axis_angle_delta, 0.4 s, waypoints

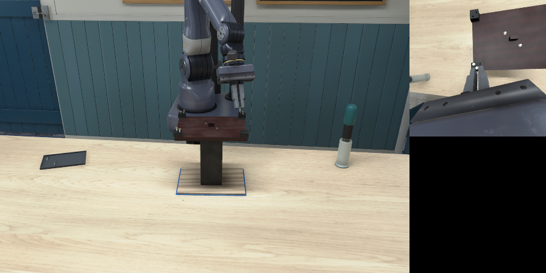R 394 180 229, 45 16 -88, 30 -95 -2, 6. Base. Camera 1507 201 649, -90 -10 -43, -11 99 -1

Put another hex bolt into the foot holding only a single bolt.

position: 0.0 0.0 -0.5; rotation: -0.28 0.95 0.16 0.4; gripper: 0.0
base: 0.0 0.0 0.0
